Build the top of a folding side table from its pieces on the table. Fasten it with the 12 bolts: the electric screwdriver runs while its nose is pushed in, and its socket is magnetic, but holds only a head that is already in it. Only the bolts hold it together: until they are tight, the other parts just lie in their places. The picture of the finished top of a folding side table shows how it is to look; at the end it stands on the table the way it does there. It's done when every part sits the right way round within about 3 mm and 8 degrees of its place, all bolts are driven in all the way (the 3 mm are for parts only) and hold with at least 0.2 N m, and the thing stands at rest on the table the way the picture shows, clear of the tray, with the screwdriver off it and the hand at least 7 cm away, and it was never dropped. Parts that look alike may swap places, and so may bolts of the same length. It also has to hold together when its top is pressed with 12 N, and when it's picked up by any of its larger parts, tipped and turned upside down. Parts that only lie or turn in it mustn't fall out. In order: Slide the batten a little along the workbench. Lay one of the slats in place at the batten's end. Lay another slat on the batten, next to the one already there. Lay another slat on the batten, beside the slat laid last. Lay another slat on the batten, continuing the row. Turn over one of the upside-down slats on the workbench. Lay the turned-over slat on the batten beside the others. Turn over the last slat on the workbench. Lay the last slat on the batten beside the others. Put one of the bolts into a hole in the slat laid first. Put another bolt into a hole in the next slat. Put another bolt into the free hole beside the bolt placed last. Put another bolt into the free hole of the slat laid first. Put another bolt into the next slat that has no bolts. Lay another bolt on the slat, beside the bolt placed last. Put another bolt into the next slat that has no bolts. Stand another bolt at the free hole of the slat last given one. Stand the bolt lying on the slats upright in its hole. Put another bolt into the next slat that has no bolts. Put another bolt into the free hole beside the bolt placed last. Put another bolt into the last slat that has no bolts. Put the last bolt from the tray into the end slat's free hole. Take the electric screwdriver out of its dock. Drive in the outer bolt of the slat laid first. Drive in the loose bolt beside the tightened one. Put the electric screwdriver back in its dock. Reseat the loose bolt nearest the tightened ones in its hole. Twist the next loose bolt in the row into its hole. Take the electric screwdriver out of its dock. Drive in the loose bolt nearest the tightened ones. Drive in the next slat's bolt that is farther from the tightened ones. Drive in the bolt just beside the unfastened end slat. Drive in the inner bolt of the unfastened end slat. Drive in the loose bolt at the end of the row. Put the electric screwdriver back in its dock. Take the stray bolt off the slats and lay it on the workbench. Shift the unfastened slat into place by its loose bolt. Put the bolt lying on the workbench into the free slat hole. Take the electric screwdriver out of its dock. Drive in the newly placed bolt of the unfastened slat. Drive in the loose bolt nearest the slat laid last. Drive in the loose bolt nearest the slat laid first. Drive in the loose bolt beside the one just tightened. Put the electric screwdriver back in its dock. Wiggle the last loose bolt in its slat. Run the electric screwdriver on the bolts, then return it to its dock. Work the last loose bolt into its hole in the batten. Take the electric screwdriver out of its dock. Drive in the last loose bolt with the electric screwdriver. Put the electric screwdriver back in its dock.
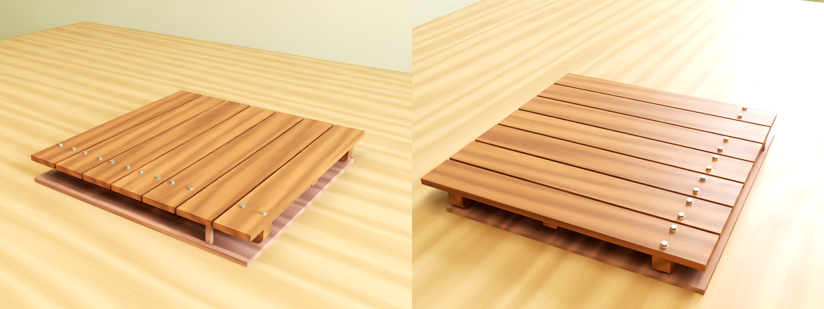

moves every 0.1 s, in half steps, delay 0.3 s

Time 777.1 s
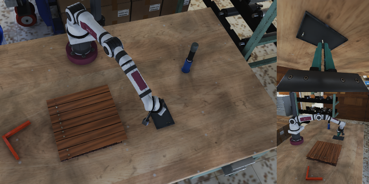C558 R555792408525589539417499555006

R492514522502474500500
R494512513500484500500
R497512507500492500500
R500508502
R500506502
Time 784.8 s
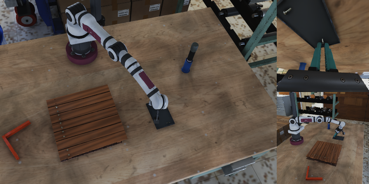C558 R551795417506589545402497520010

R457498489469508542500
R453500486461508544500
R452500484457506542504
R454496480454504539500
R459492477450500536506
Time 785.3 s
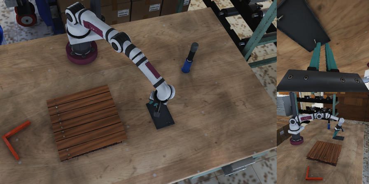C558 R543793415482595525408475530013

R467486475447496532500
R477478474444492526500
R491474473442486519500
R504472475443480512503
R519472482446474506500
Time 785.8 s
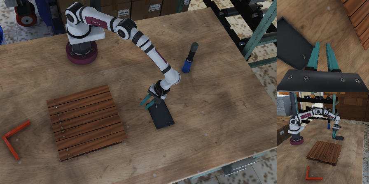C558 R532791408454587483418465546019

R535476490449468499500
R550486505456462492500
R561496522463456488500
R559512534474456489500
R553526543484460489500
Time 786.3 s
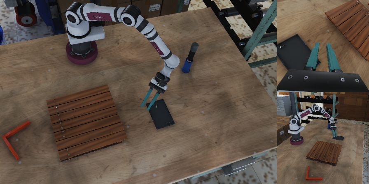C558 R537785403460564434409484539022

R538532542494468491500
R523534535499478494500
R512530522502486498500
R504520509
R501510504502498500500
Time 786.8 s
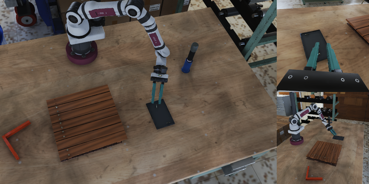C558 R550790413494552415400498507022

hold
hold
hold
hold
hold
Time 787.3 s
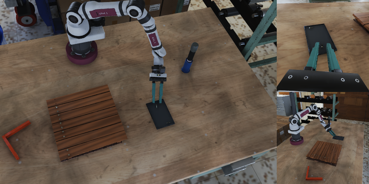C558 R551793415498553415400499502022

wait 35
R502502498500498500494
R503504493
R502506489500496500490
R500508490
R501512494500496500500
R502512498
R500508498
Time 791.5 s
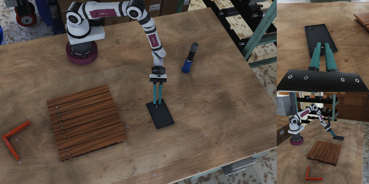C558 R551794414499553415400499500012

R500506500
R500504500
R500502500
R500502500500500500488
hold
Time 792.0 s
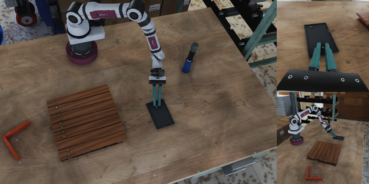C558 R551797413501553415400499499012

hold
hold
hold
hold
hold
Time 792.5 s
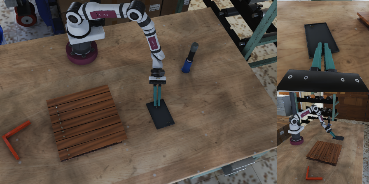C558 R551797413501553415400499499006

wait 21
R500500500
R500496500
R498490498
R490482492500504500500
R481476485500508502500
R465474476503514504500
R447474467505518505500
R430476460509524504500
R416476454511530506500
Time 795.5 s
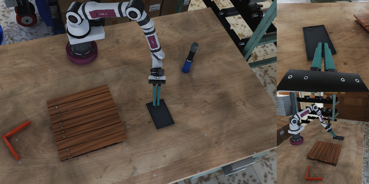C558 R548793411497554416400498502006

R407480456513534506500
R401482459513534506500
R396484466515534503500
R395486472517536503500
R393488479518536501500
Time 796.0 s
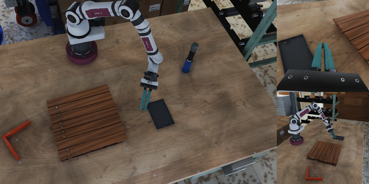C558 R527787399475561425404493527006

R392488485520536498500
R391490493522538496500
R391492502526538495500
R392494509527538491500
R395494517526540487500
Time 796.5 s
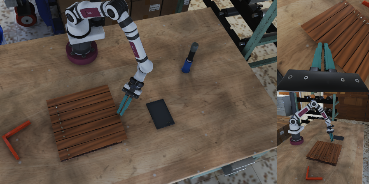C558 R499783393454573449417486554006

R399496524525542483500
R404498530527542479500
R409500537526542473500
R416500540523542469500
R426500540518542466500
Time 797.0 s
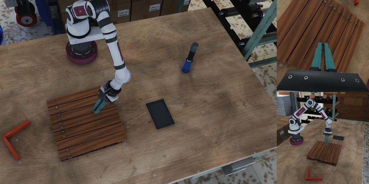C558 R471782397453587486439479576006

R436502538516540463500
R445502530509540462500
R447502524505542460500
R450500517499542462500
R451498509493540463500
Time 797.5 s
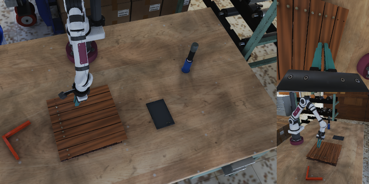C558 R451782407485598516464480591006

R447498501488540466500
R447500497484538470500
R451506497484534477500
R456512494485528484500
R466514494488520492500
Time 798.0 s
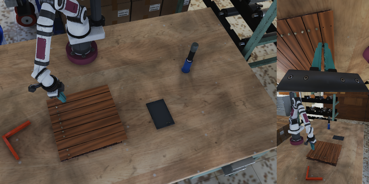C558 R437782409526596508496492600006

R477516498493514495500
R488516500
R496512501
R498506500500500500500
R500502500
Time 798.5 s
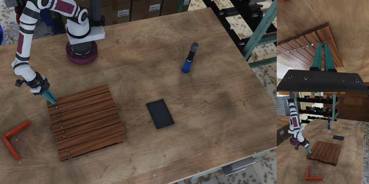C558 R428785407537592492516502599006

hold
hold
hold
hold
hold
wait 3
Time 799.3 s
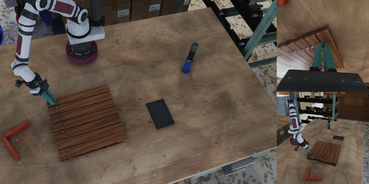C558 R428786407537592492517502599006

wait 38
R498502500
R498504502
R500504502
R500504500
R502504500
R502504500
hold
R500502500
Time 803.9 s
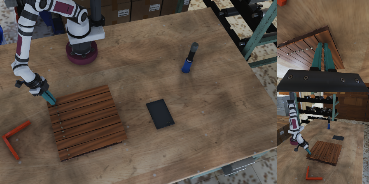C558 R428787408537592492516502599006

R500504500
R500506500
hold
hold
hold
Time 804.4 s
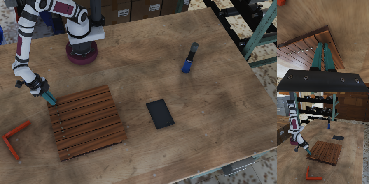C558 R428788408538592492517502599006

hold
hold
hold
R500504500
hold
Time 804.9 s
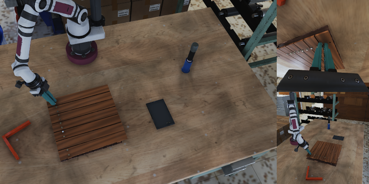C558 R428788408538592492517502599006

R502502500
hold
hold
R502502502
R500502502
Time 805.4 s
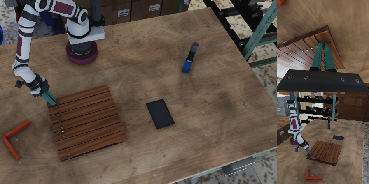C558 R428788408537592492517502599006

R500502500
hold
hold
hold
hold
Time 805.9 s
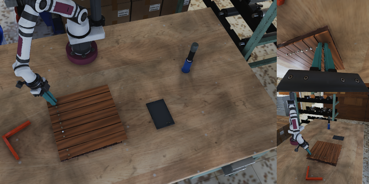C558 R428788408537592492517502599006

hold
R500502500
R500502500500500500514
R500502500500500500506
R500500500
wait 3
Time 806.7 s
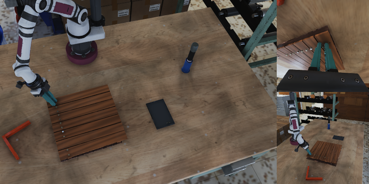C558 R428789408537592492517502599012

hold
hold
hold
hold
hold
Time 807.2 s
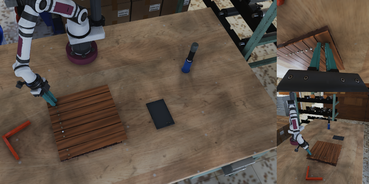C558 R428789408537592492517502599012

hold
hold
hold
hold
hold
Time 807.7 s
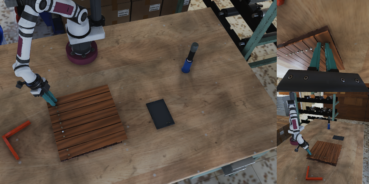C558 R428789408537592492517502599012

hold
hold
hold
hold
hold
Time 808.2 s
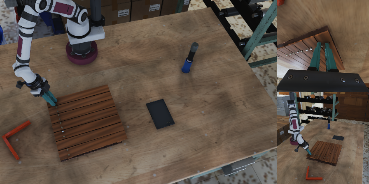C558 R428789408537592492517502599012

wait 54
R500496500
R500492498
R503486491
R509482484500498500500
R519482470500496500500
R526482455498494500505
R540486442498494500500
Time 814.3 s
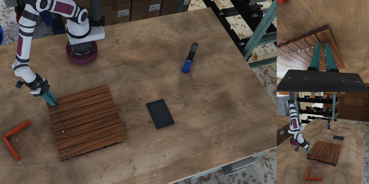C558 R429786406537592492516502599012

R553490432498494500503
R566494425496492499500
R574496426496492499500
R581498432497492496500
R587498440495492497500
